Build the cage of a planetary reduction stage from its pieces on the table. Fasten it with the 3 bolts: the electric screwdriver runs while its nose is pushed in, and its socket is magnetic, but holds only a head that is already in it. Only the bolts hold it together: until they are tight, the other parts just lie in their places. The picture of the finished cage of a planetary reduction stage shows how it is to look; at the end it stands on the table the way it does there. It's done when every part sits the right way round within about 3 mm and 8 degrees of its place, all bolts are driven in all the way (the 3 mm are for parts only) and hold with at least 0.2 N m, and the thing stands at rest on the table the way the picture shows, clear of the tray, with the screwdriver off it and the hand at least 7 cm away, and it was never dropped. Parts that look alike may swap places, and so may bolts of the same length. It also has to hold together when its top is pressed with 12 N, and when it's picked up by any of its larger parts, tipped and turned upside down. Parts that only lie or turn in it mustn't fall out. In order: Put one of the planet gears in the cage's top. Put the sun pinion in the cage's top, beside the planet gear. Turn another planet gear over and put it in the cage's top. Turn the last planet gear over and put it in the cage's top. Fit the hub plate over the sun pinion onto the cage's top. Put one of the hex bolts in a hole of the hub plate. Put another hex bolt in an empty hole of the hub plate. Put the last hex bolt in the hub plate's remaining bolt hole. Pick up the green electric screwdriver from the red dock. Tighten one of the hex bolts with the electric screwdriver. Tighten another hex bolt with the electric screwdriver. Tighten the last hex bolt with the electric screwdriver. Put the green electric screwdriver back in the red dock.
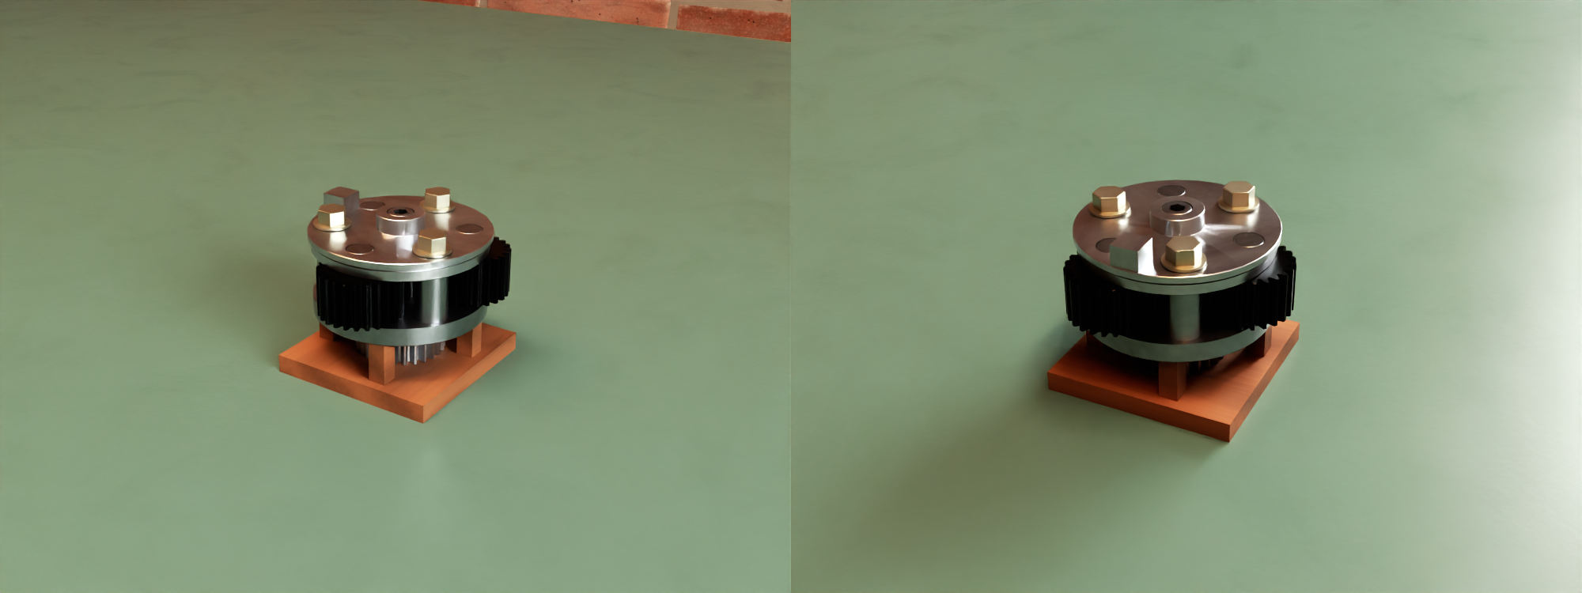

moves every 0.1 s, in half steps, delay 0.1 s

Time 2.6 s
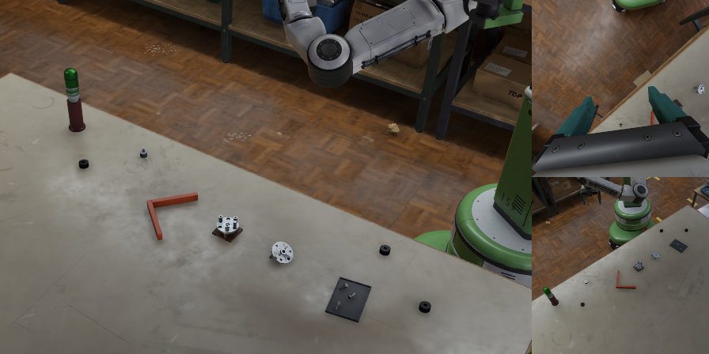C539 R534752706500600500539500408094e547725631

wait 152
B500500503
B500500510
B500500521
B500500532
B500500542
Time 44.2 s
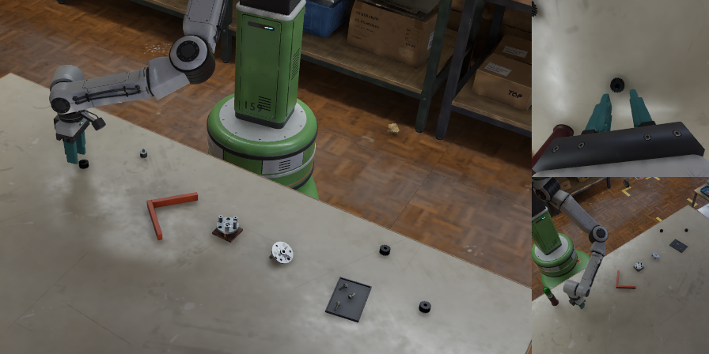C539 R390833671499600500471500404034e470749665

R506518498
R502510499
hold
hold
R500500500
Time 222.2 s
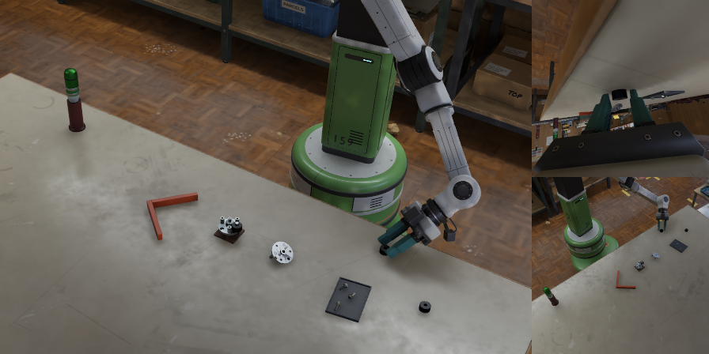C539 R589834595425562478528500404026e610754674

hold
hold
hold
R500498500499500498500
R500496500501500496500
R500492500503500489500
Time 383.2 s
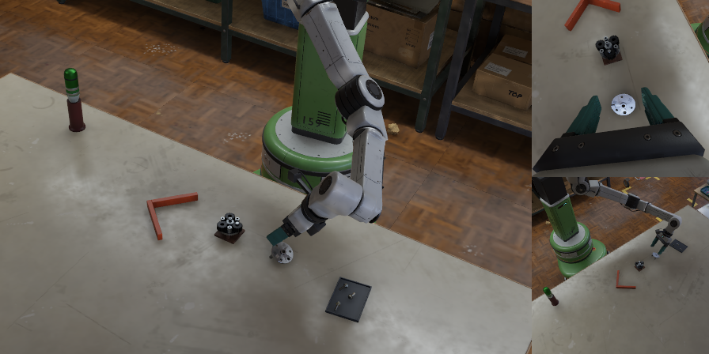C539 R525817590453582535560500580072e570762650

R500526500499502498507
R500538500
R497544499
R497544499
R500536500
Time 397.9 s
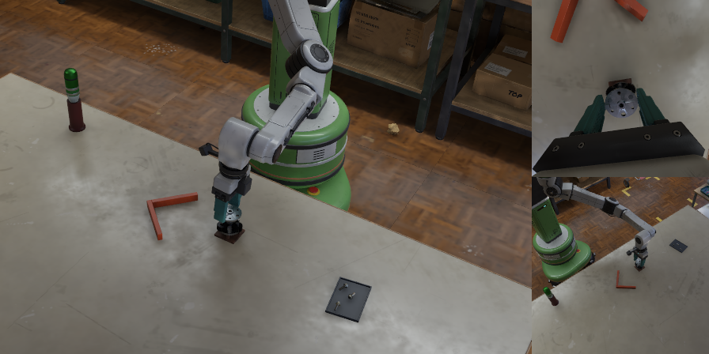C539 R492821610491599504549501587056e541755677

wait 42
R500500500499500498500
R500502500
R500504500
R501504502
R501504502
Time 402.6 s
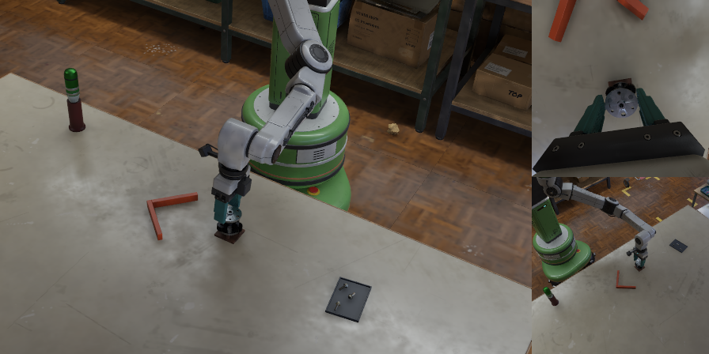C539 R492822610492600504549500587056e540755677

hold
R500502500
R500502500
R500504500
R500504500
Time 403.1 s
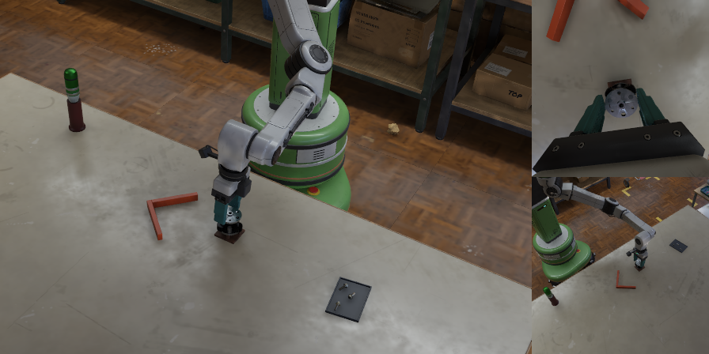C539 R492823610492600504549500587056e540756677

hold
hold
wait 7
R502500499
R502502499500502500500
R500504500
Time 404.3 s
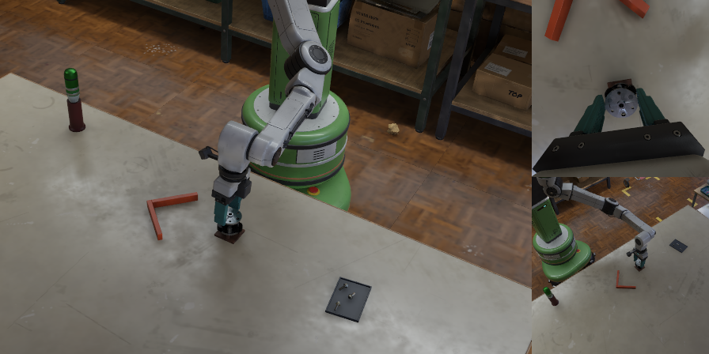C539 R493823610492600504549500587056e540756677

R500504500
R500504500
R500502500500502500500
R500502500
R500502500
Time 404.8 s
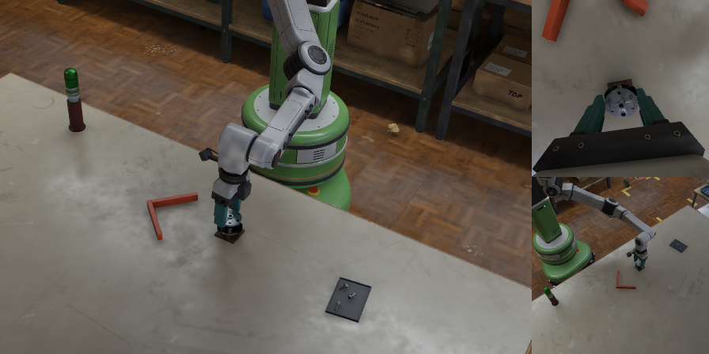C539 R493825609492600505551500586056e539756677

R500502500
R500502500
hold
R500502500
hold
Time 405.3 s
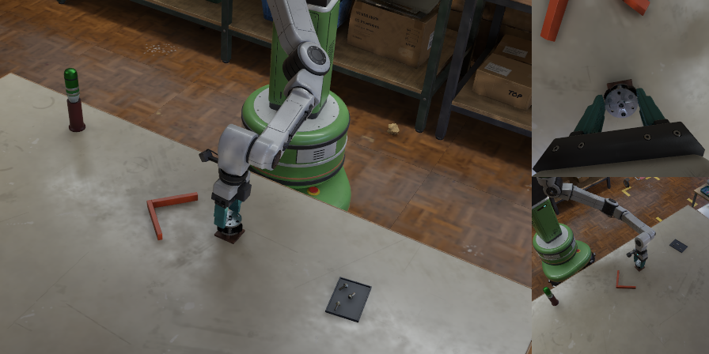C539 R493825609492600505550500586056e539756677

R500498500
hold
hold
hold
hold
hold
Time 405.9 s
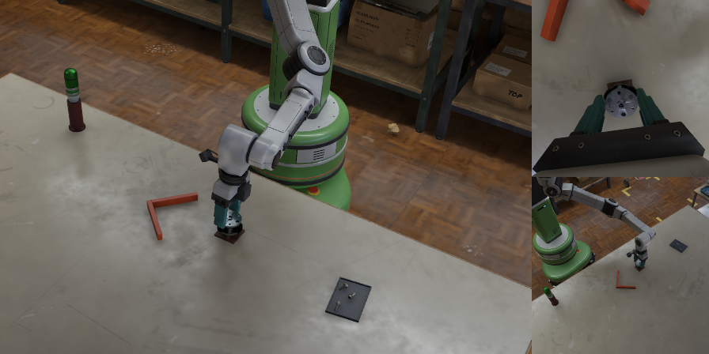C539 R493825609492600505550500586056e539756677

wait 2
R498500501
R498502501498500501500
hold
R499502498
R501502497
hold
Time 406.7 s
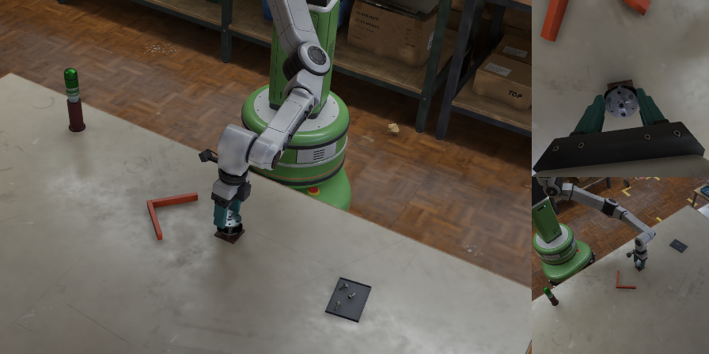C539 R492825609492600504550501586056e539757678

R504502499
hold
R504500501
hold
R503500501
R503502503
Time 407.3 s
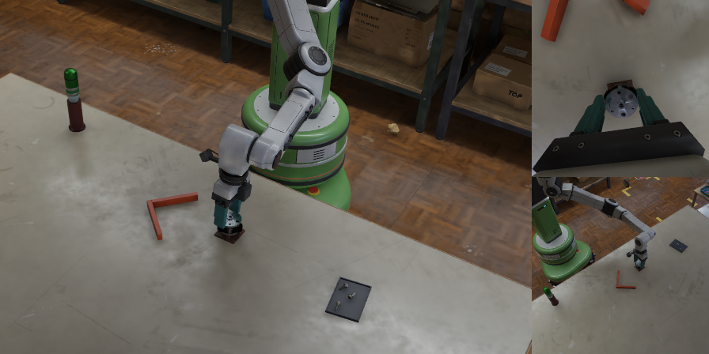C539 R493825609491600504551501586056e540757678

R501502504
hold
R499502503
hold
hold
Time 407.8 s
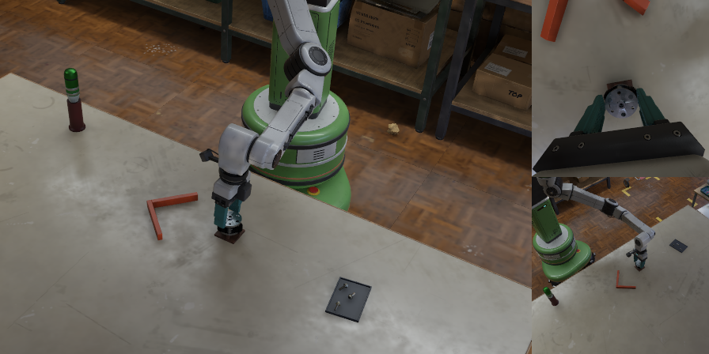C539 R493825610491600503550501586056e540757678

R498502501
hold
R497502499
R499500498
R502500499
hold
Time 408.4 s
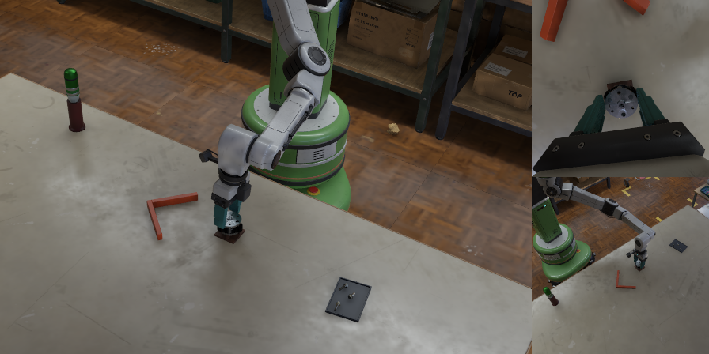C539 R492826610492600504550501586056e539757678

hold
hold
hold
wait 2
R500502500
R502504499
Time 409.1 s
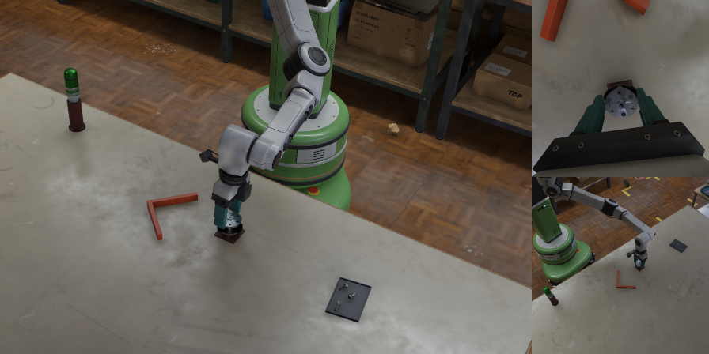C539 R493826610491600504550501586056e539757678

R503508501
R503506501
R503506501
R500498500
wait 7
R497498503500496500500
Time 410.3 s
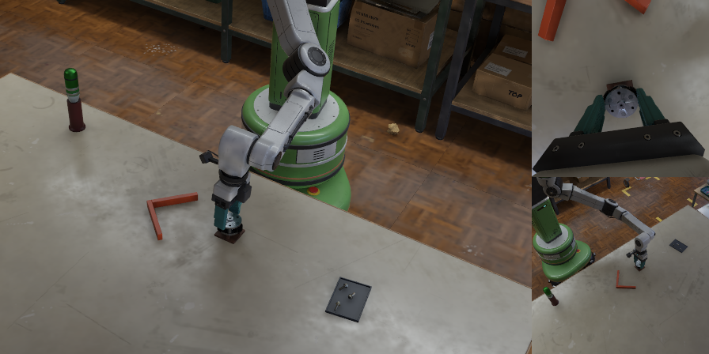C539 R493827610491600504550501586056e539757678

R491498505500492500500
R479498507500486500500
R469498508500480500500
R459500511500474500500
R454498515500470500500
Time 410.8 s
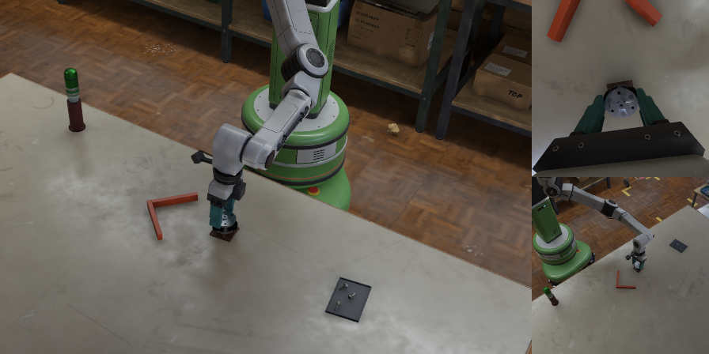C539 R487826611491600503537501593056e537759678

R451498518500468500500
R449498518500468500500
R449498518500466500500
R449498518500466500500e483508499
R449498518499466503500
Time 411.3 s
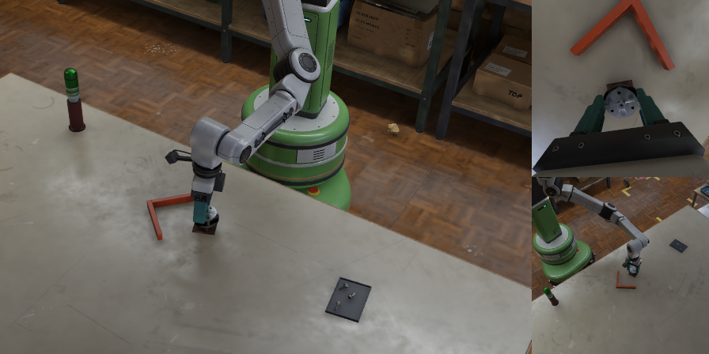C539 R474826616491600500508501600056e533762679

R450498516498466501500
R450500516500466500500
R450500516500468500500
R455500516500472500500
R459500517501478502500e481502500
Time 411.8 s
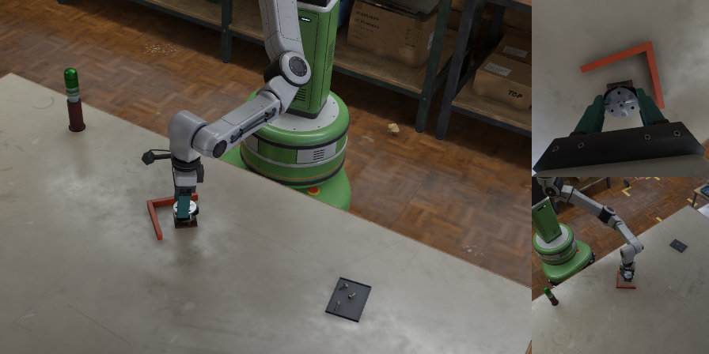C539 R462826620492600497478501598056e526764679

R465500515501482502500
R473500513500488500500
R478500511500494500500
R483498507
R489498506
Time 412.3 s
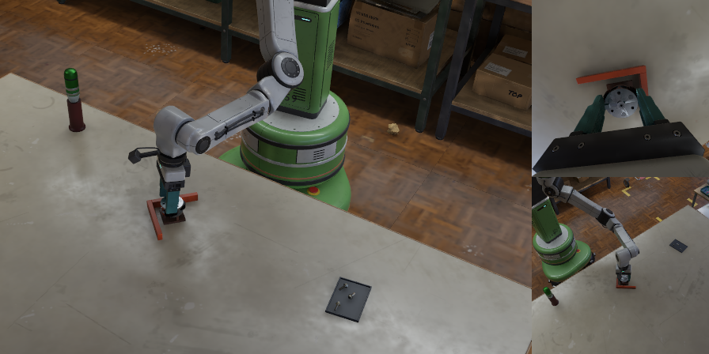C539 R455827623492600496469501595056e523765678

R493498504
hold
hold
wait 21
R496498501
R493498504
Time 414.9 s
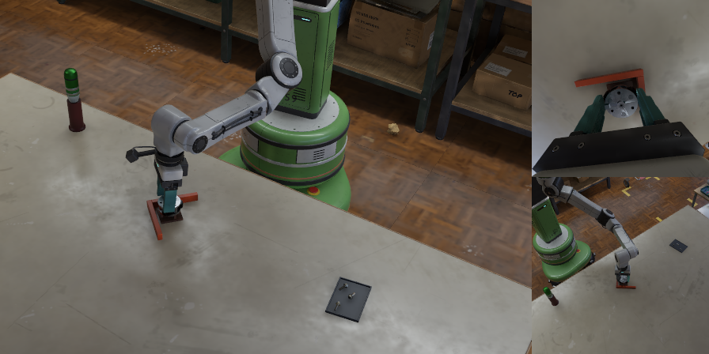C539 R454826623491600496469501595056e522765679

R489498506
R490500507
R490500507
R490500507
R490498507
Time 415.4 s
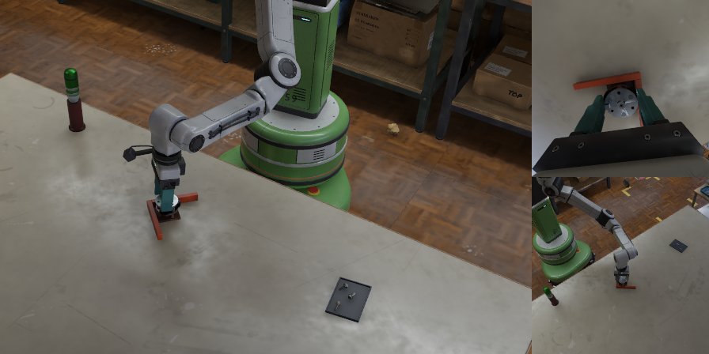C539 R452827624491600496469501595056e521765679

R492498507
hold
hold
R500498500
hold
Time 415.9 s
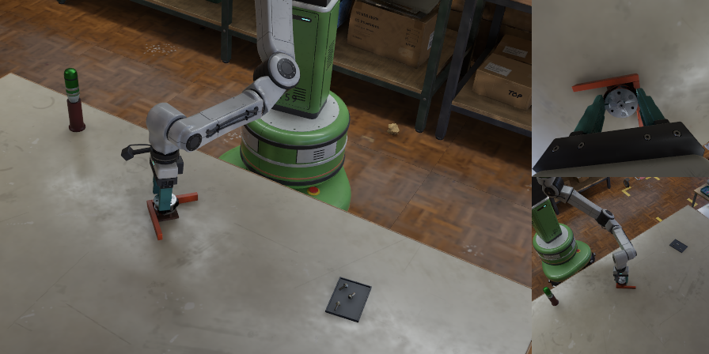C539 R451826625492600496470501595056e521765679

R501498502500500500500
R499498503
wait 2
R499500503
R499504503
R499508503
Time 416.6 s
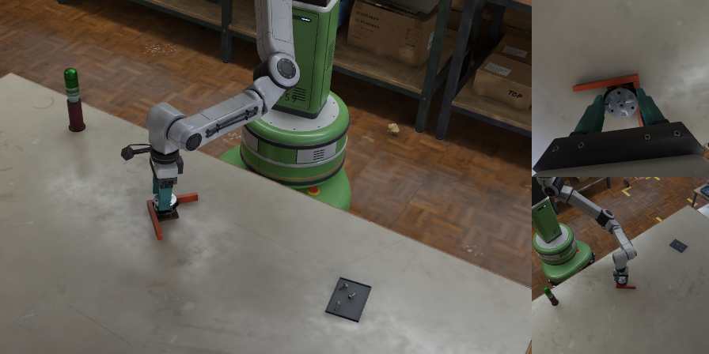C539 R451826625492600496470502595056e521765679

R500498500500500500500
hold
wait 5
R501500502503500501514
R501500502503500501512
hold
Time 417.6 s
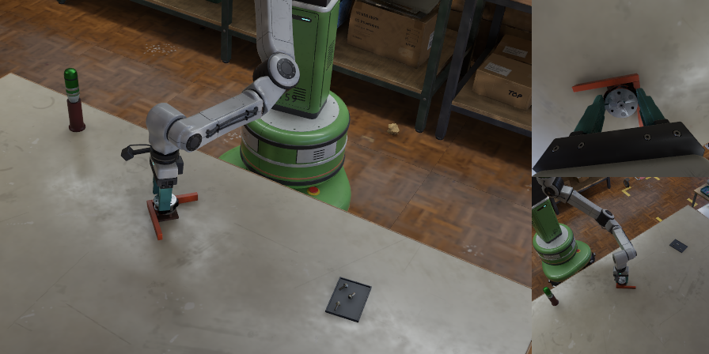C539 R451827625491600497470501595057e521765679

hold
hold
hold
R500498500
hold
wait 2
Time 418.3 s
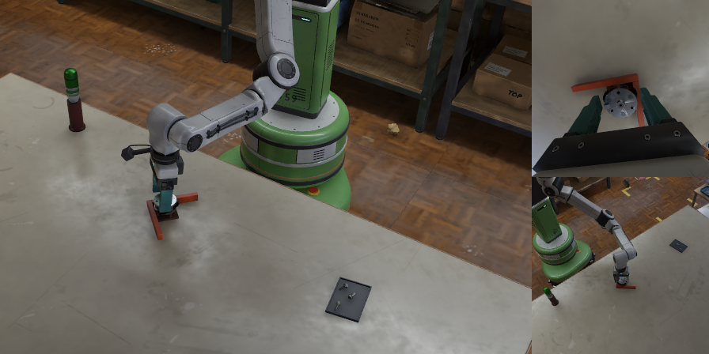C539 R451826625492600497470501595068e521765679

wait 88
R500492500
R500484500
R500472500
R502462499
R502452499
R500448500
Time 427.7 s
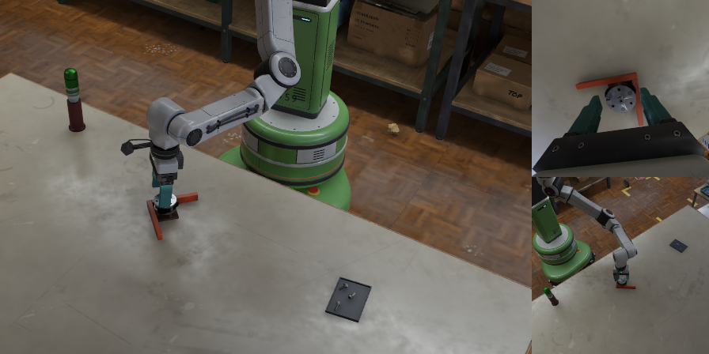C539 R451819625491600497470501595068e522763677

R501456502
R500468500
R500482500
hold
hold
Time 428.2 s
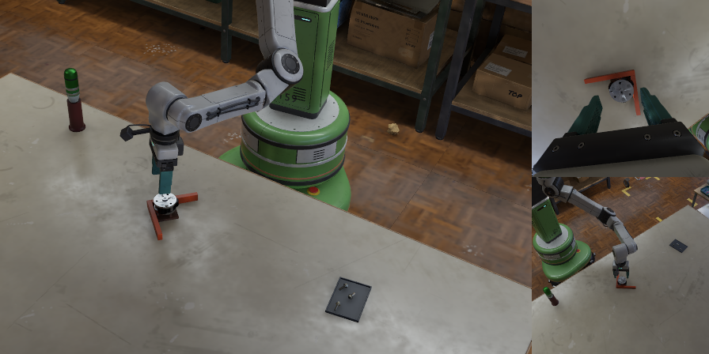C539 R451811625491600497470501595068e522761676

hold
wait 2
B503505500
B509514500
B516525500
B521535500
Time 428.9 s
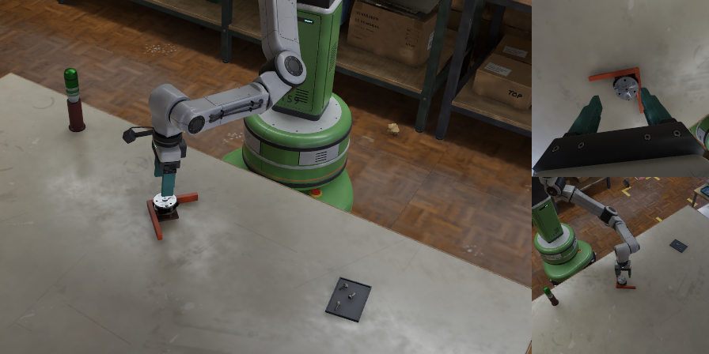C539 R456811619492600497470501595068e527761670

B526543500
B530548500
B532551499
B532551499
B530549500
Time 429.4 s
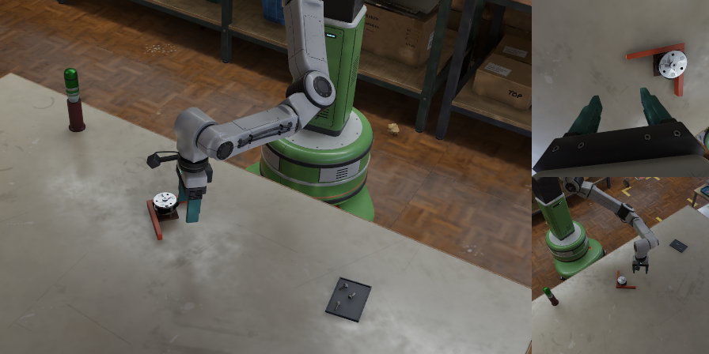C539 R473812594491600497470500595068e544761646

B527543500
B522535500
B515525500
B508513500
hold
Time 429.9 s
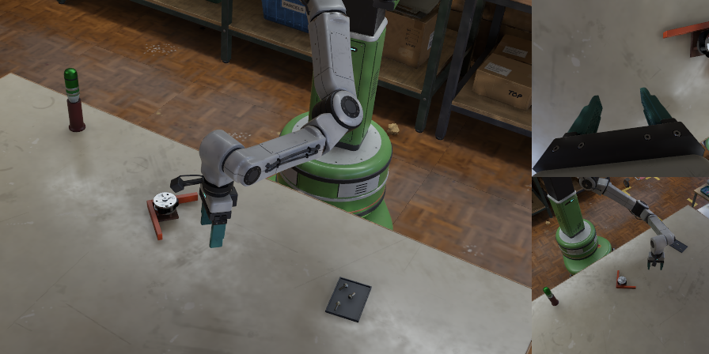C539 R485812579491600497470500595068e556761630

hold
hold
hold
hold
hold
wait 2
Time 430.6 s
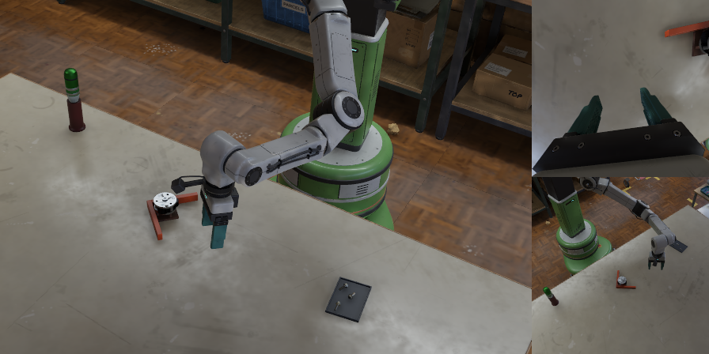C539 R485812579491600497470501595068e556761630

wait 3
R500500500500502500462
R506498498500508500500
R513498496500518500500
R525498492499536498500
R534498489501552496500
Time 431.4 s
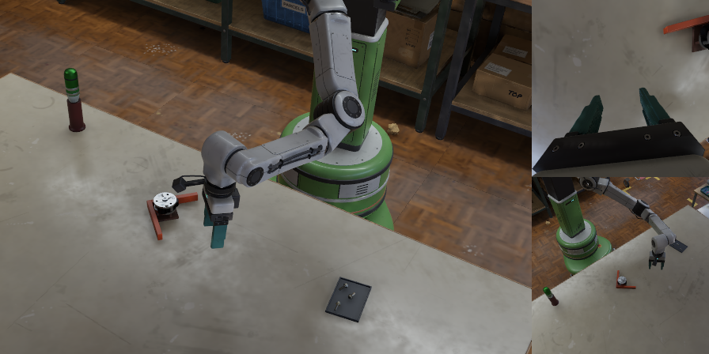C539 R487811578491600498479501598056e557760630

R544496486501564496500
R548494485501570496500e527476491
R550494484499572496500
R549494482499574496500
R550498484499574498500
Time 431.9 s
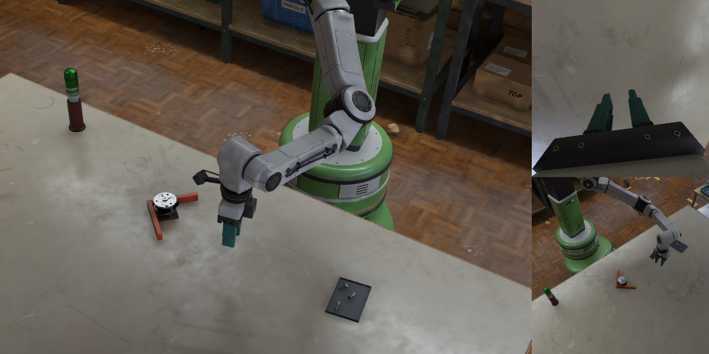C539 R498810574495600501538501592030e564755628

R550500484499574498500e527480498
R551502484497574497500
R551500482497574497500
R551502484497574499500
R550502484499574498500
